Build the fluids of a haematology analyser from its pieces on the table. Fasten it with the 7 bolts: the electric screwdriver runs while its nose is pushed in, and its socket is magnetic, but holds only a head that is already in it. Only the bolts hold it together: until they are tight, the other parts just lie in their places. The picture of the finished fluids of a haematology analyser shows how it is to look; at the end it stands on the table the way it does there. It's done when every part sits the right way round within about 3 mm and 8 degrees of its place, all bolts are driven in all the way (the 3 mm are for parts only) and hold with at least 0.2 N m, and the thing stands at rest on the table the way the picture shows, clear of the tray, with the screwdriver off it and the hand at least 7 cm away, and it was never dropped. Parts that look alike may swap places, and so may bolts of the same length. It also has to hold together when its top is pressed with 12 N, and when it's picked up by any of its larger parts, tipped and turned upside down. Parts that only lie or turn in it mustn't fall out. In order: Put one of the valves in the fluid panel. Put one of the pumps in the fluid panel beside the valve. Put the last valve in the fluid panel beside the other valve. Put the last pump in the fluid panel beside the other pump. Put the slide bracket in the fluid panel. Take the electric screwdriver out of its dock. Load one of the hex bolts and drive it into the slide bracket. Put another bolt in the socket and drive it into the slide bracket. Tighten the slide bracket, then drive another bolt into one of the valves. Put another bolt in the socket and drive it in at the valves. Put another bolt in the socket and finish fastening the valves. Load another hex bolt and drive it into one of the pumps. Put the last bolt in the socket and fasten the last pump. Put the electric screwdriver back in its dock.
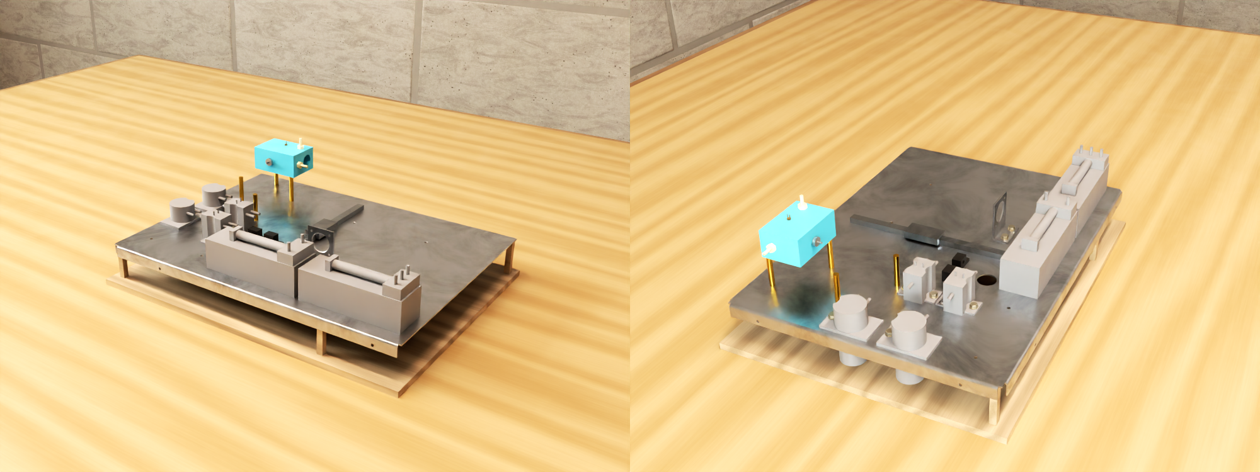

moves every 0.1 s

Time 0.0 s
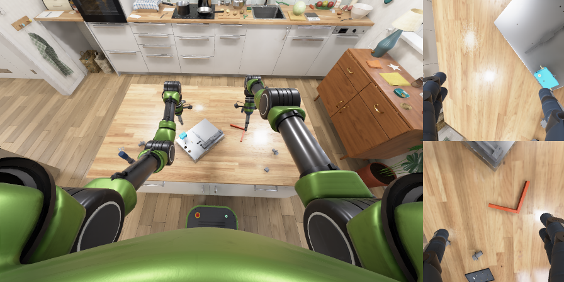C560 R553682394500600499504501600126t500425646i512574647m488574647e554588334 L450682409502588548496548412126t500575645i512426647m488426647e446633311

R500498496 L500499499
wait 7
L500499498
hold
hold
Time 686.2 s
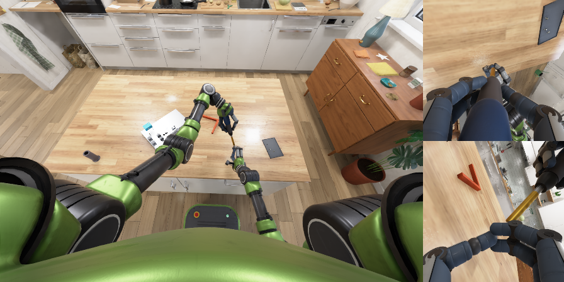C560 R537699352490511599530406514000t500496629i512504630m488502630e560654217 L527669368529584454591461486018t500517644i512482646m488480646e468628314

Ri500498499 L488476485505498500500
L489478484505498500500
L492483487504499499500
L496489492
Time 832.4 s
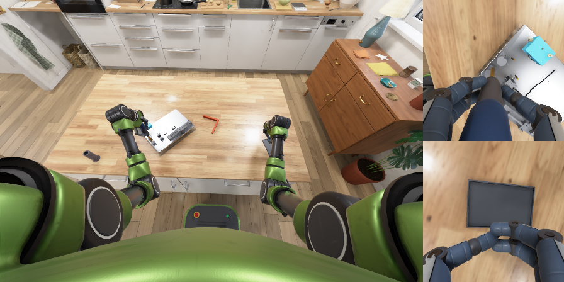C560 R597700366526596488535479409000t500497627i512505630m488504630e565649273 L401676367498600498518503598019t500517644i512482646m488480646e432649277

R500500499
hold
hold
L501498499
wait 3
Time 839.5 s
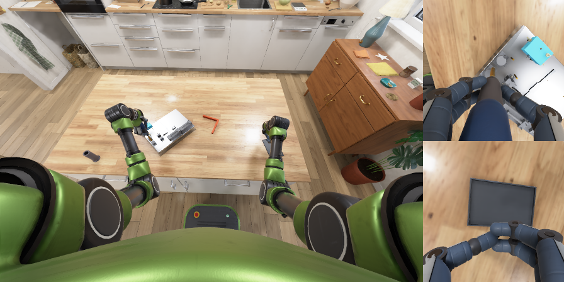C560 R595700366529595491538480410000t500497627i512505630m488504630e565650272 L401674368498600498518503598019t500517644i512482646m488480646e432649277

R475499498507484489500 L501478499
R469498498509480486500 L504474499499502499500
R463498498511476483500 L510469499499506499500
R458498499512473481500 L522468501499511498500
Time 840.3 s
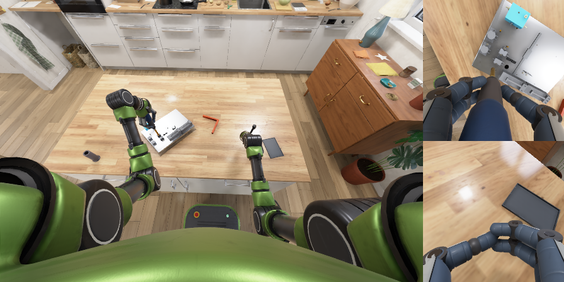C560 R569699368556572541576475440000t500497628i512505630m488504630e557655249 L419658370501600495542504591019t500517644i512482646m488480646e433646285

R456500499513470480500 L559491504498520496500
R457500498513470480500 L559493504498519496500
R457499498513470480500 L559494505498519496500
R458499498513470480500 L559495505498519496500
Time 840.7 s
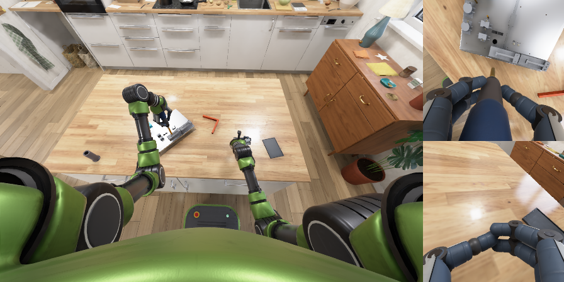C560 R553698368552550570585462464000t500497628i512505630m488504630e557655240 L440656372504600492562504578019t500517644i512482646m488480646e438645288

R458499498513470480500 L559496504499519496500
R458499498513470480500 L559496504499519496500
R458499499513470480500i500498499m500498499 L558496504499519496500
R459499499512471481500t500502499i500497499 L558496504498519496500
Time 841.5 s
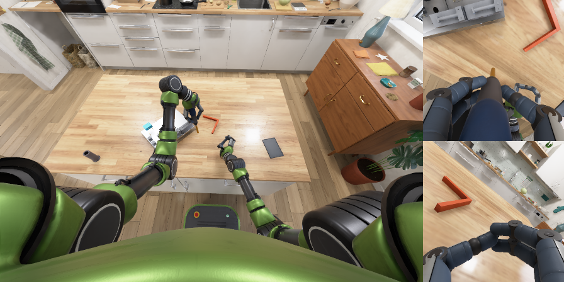C560 R525697369507511599571429503000t500497628i512504630m488503630e559655235 L480655375508599485590499543019t500517644i512482646m488480646e451639298

R471498500510478485500i500498499 L554496504499517496500
R474498500509481487500 L549495504499516496500
R478499500507484489500 L542494504499514497500
R481498500505486491500 L535494503499512497500
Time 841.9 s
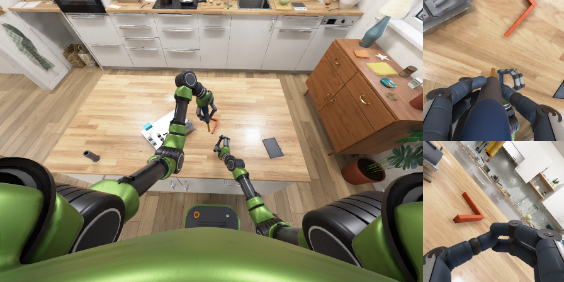C560 R516697370486502599558419509000t500497628i512504630m488503630e558655237 L497654377508598482597497525019t500517644i512482646m488480646e458634304

R485498500504488493500 L529495502500509498500
R486498500504490494500 L524495501500508498500
R488498500504491494500 L522496500500507498500
R490499499503493495500 L517496500500506499500
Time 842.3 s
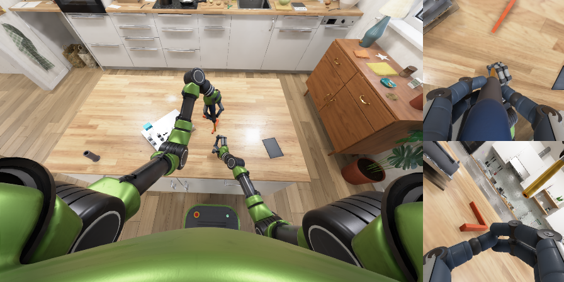C560 R511696370474498597550414512000t500496628i512504630m488503630e557655239 L505653377508598481599495516019t500517644i512482646m488480646e462631307

L511497500
hold
R499499499 L501498499500500499500
hold
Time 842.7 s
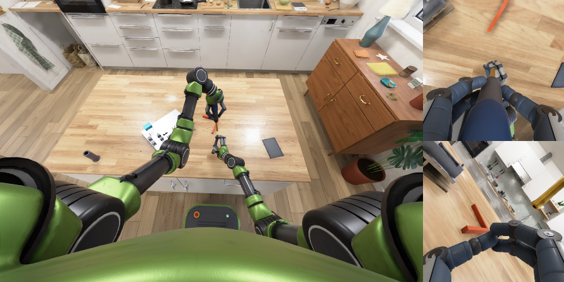C560 R510696370472498596548413513000t500497628i512504630m488503630e557655239 L507652377509598480599494514019t500517644i512482646m488480646e463630308

hold
L499498499
hold
hold
hold
hold
hold
hold
Lt500471485
hold
hold
hold
hold
hold
hold
hold
hold
hold
hold
hold
Lm500527489
hold
hold
Lm500527488
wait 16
L499502501498497501500
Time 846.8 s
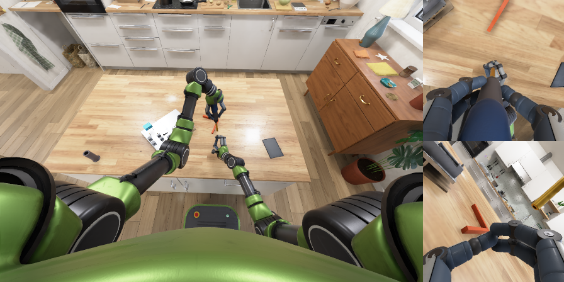C560 R510696370472498596548413513000t500497628i512504630m488503630e557655239 L507652378509598480599494514019t500517644i512482646m488480646e463630308

L498507504496493501500
L497512507493490501500
L496515509492487501500
L496515509492487501500
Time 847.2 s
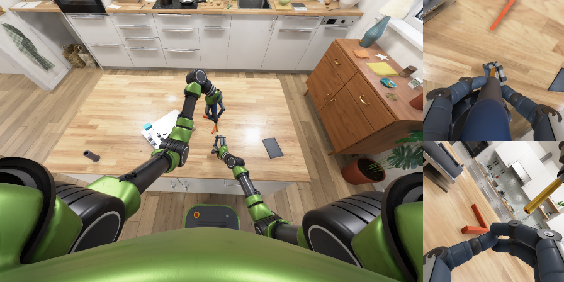C560 R510696370472498596548413513000t500496628i512504630m488503630e557655239 L507656380510596474597496524019t500517644i512482646m488480646e463628309

L497513508493488501500
L497510506494490501500
L498508504495492501500
L498505502497494500500
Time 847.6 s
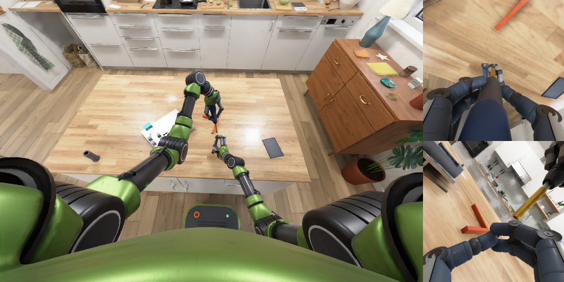C560 R510696370472498596548413513000t500497628i512504630m488503630e557655239 L506661382513594468593500537019t500517644i512482646m488480646e462627311

L499502501499497500500
L499500500
hold
hold
hold
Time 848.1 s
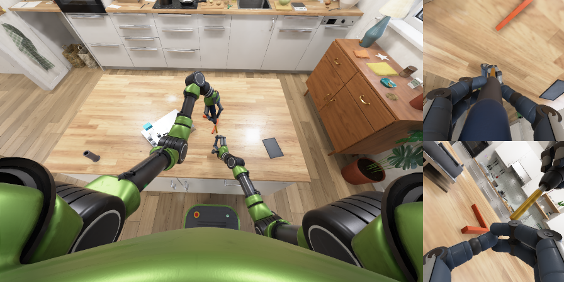C560 R510696370472498596548413513000t500497628i512504630m488503630e557655239 L506662383514593467592500539019t500517644i512482646m488480646e462627311

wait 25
L501501498
L501506496
L502509495
L502510495
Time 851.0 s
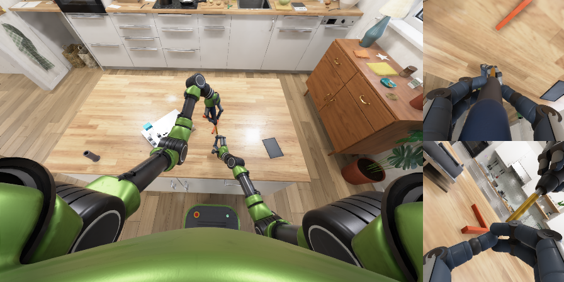C560 R510696370472498596548413513000t500496628i512504630m488503630e557655239 L506664382514593467592500539019t500517644i512482646m488480646e462628310

L502508495
L501507495
L501505496
L501504497
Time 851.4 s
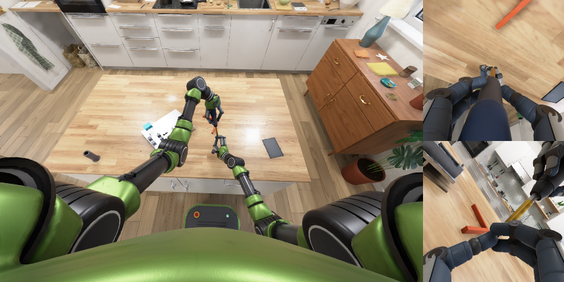C560 R510696370472498596548413513000t500496628i512504630m488503630e557655239 L507667381514593467592500539019t500517644i512482646m488480646e462629309

hold
L500501498
hold
hold
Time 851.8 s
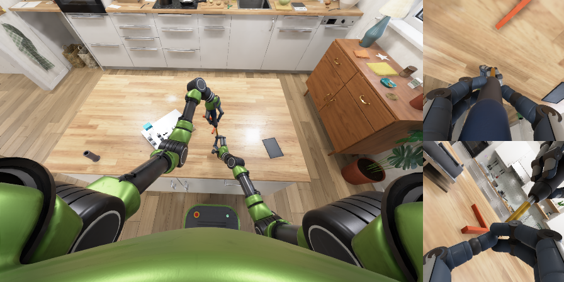C560 R510696370472498596548413513000t500496628i512504630m488503630e557655239 L507668380514593467592500539019t500517644i512482646m488480646e462629309

L499499499
L500500498
hold
hold
Rt500502499
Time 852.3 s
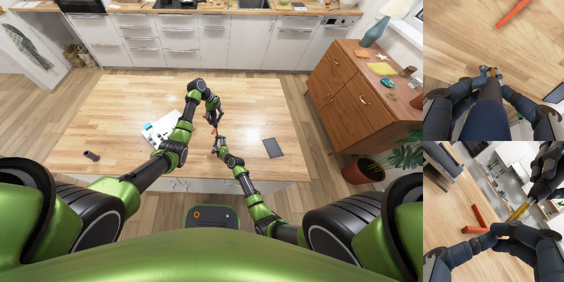C560 R510696370472498596548413513000t500496628i512504630m488503630e557655239 L507669380514593467592500539019t500517644i512482646m488480646e462630308

L500498498
hold
L500498498
hold
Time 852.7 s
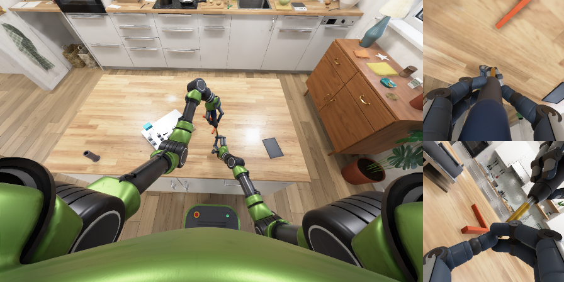C560 R510696370472498596548413513000t500497628i512504630m488503630e557655239 L507669380514593467592500539019t500517644i512482646m488480646e462630308

Rt500501500m500499500 L500499498
hold
hold
Rt500502499i500497499m500498499 L500499499
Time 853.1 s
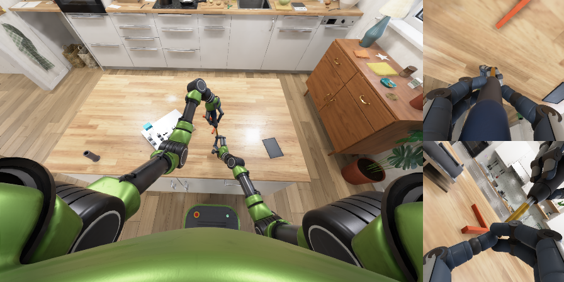C560 R510696370472498596548413513000t500496628i512504630m488503630e557655239 L507669380514594467592500539019t500517644i512482646m488480647e462630308

hold
hold
L500499499
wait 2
L499498500
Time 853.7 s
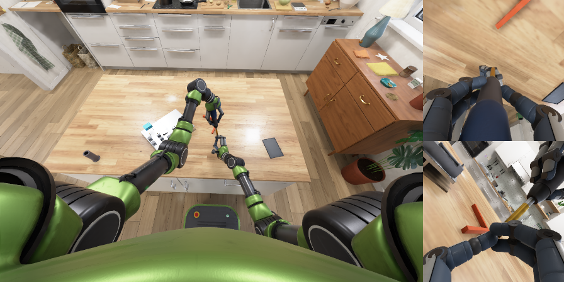C560 R510696370472498596548413513000t500496628i512504631m488503630e557655239 L507669380513594467592500539019t500517644i512482646m488480646e462630308

L499496501
L498492502
L498488502
L498483502501500500500
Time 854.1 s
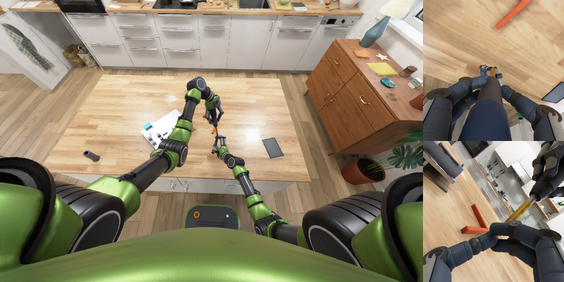C560 R510696370472498596548413513000t500497628i512504631m488502630e557655239 L507667381514593467592500539019t500517644i512482646m488480646e462629309

Rt500500501i500499499m500501500 L499478500503500501500
L501472496506500503500
Rt500501500 L503468491508500504500
Rt500501499 L505469489509500505500
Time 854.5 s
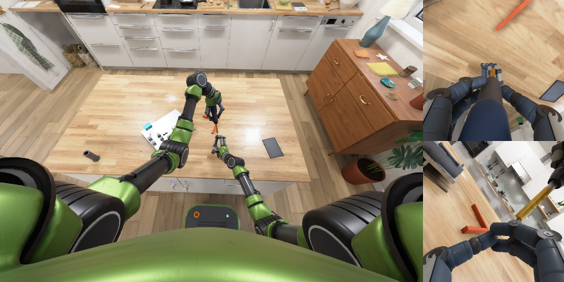C560 R510696370472498596548413513000t500496629i512504631m488503630e557655239 L507658380511596474592501539019t500517644i512482646m488480646e463630308

L505473489508500504500
Ri500498499 L504481492506500503500
Rm500499500 L502490495
Rt500501499
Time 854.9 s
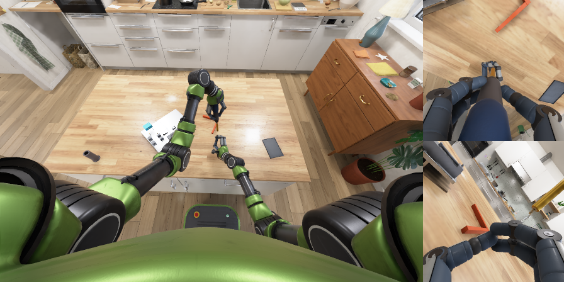C560 R510696370472498596548413513000t500496629i512504631m488503630e557655240 L508652378507598480592501539019t500517644i512482646m488480646e464631306

hold
hold
hold
hold
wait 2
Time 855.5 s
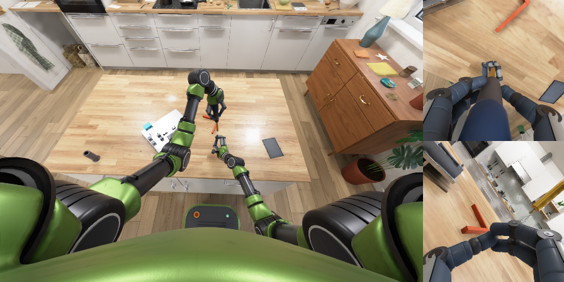C560 R510696370472498596548413513000t500496628i512504631m488502630e557655239 L508652378507598480592501539019t500517644i512482646m488480646e464631306

hold
hold
hold
hold
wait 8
